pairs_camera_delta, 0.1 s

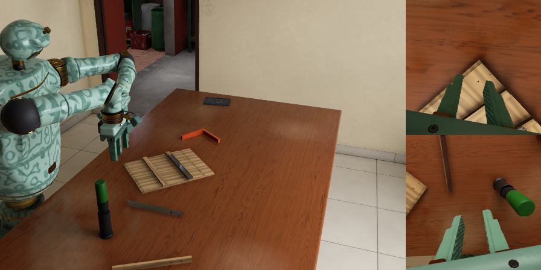R -278 62 1381, -1 89 45, -16 44 -88, 28. L -329 50 1767, -1 89 45, 48 -39 79, 30. Base. Camera 937, 1 -89 -45

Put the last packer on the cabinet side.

R: position x=+0 y=-1 z=+0 | L: position x=+0 y=+0 z=+0 | base forward=+3 left=-29 turn_left=+3.9
